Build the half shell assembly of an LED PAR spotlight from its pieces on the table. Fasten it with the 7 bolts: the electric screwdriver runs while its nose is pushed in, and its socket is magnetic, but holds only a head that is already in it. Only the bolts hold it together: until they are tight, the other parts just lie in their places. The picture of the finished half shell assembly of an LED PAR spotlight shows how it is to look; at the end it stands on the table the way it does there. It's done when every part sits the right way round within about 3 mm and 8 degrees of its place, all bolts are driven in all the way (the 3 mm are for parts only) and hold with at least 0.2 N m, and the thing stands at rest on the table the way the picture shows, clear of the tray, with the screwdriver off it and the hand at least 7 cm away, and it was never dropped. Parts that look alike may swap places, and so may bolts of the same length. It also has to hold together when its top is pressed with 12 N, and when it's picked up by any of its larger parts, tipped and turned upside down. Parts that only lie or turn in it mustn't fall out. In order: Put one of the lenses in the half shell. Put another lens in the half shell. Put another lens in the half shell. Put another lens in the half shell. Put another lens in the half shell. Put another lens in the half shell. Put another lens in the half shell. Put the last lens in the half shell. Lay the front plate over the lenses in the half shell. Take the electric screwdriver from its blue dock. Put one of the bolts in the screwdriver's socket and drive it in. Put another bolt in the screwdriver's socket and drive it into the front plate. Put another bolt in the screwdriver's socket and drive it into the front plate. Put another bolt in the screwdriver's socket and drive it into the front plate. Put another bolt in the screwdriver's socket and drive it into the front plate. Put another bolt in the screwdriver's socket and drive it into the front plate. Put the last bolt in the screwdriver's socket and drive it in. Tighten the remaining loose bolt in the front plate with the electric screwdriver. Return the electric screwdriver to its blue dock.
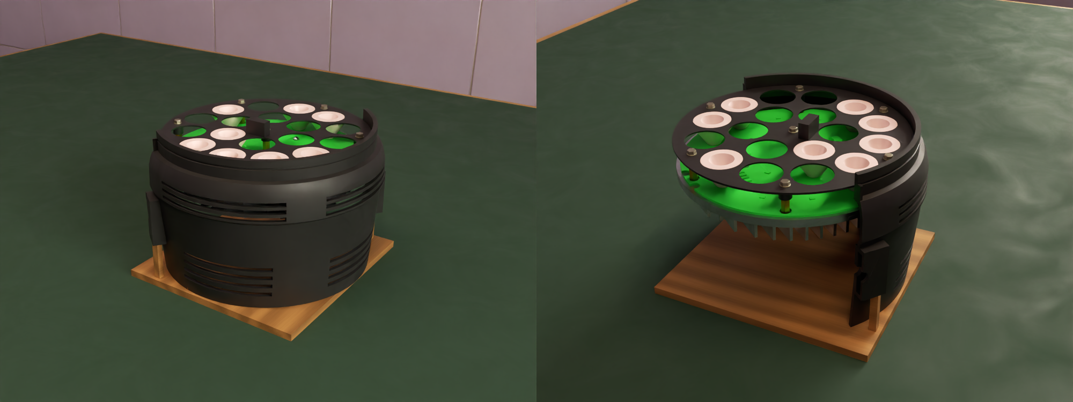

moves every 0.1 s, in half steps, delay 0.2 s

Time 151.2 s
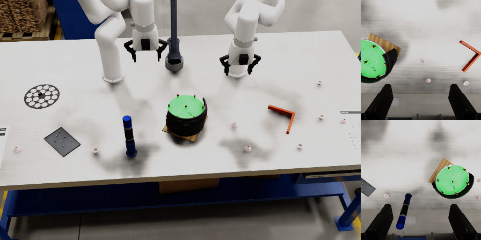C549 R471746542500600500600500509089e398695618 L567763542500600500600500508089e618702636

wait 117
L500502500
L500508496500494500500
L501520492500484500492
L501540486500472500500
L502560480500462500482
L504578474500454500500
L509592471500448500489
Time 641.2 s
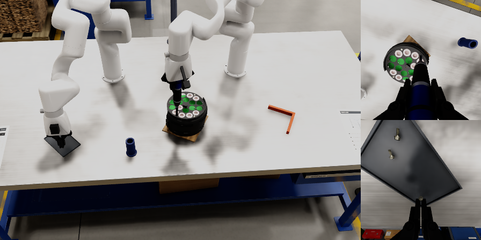C549 R377822491504597475599500515002e414701579 L502758516499600500406499467034e567699600

R534484523504436502500 L472456522
R538488525502430500500 L459462533
R540490525500426498500 L440472545
R538490523498428498500 L423476556
R542490526496428498500 L417484561
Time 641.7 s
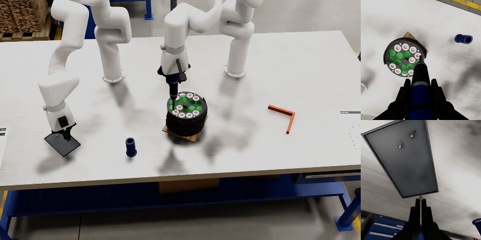C549 R385817497514597481577501564002e413698586 L496751521499600500406500467034e565699601

R538490527494428496500 L414486569
R538490529493426493500 L416486569
R538488525491428493500 L422492566
R538488525489428493500 L435498555
R538488525487428491500 L448500542
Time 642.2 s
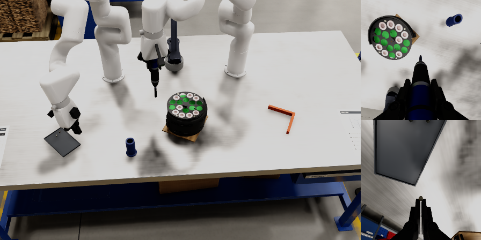C549 R396814503527596489522505597002e413696591 L475747537500600500406500467034e558701600

R536490525485430491500 L466500525
R536490525483430489500 L481504512
R538492525483430489500 L492502503
R536490527481430486500 L498498500
R538488525477432484500
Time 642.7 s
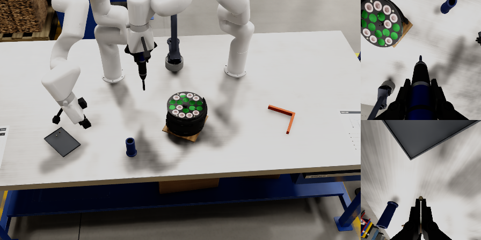C549 R405811510538592498461519590002e413695594 L465748545500600500406500467034e554703600

R538488525477434484500
R538488525475434484500
R540488525473434482500
R538490525471436482500
R538492525470438479500
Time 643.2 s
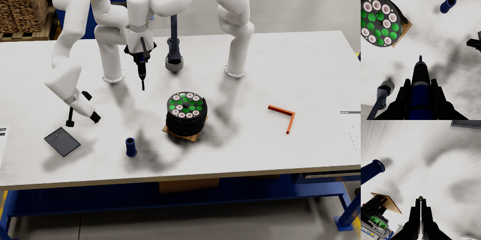C549 R415808517549587505422542546002e413694597 L464748545499600500406499467034e554703600

R540490525470438479500
R538490525468440477500
R538486523464440477500
R534490525464442477500
R536488523462442475500
